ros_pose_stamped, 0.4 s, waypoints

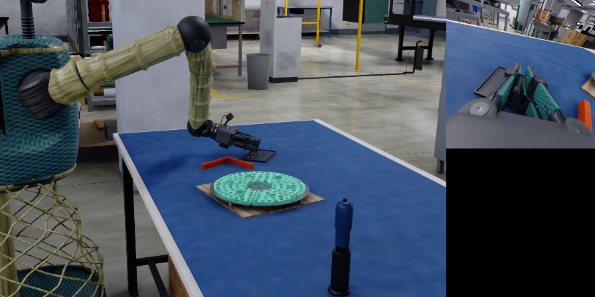R 833 -177 46, 82 -50 -27, -52 -85 0, 10. Base. Camera -30 -2162 646, 33 90 -27, 94 -35 0
pose: {position: {x: 0.8326, y: -0.1766, z: 0.0458}, orientation: {x: 0.767, y: -0.216, z: 0.582, w: 0.161}}
gripper: {position: 0.0104}
base: {forward: 0.0000, left: 0.0000, turn_left: 0.000}

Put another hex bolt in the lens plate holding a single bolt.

pose: {position: {x: 0.8324, y: -0.1757, z: 0.0299}, orientation: {x: 0.767, y: -0.216, z: 0.582, w: 0.161}}
gripper: {position: 0.0099}
base: {forward: 0.0000, left: 0.0001, turn_left: 0.000}
